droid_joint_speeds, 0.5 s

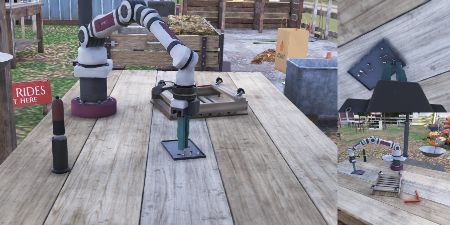R joints 54 64 55 -20 71 -44, 323 -437 37, 0 0 -100, -50 -87 0, 10. Camera 271 -1607 475, 1 96 -28, 100 0 2

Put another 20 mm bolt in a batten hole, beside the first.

[0.00, 0.05, 0.03, 0.03, -0.09, 0.06, 0.87]
